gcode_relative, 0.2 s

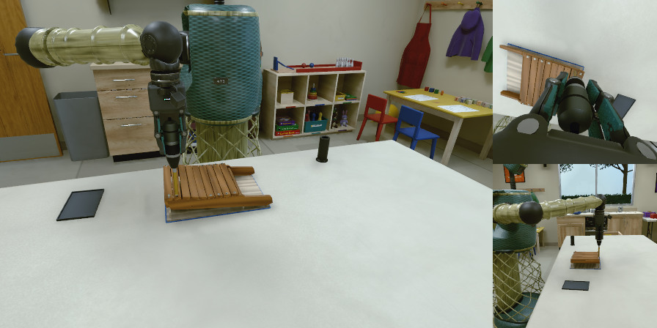R 766 -122 230, 0 0 -100, 18 -98 0, 35. Base. Camera 1463 4 517, -89 8 -45, 8 100 2

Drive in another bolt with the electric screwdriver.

G91 G1 X0.0 Y1.7 Z0.0 A0.0 B0.0 C0.0 S25.3
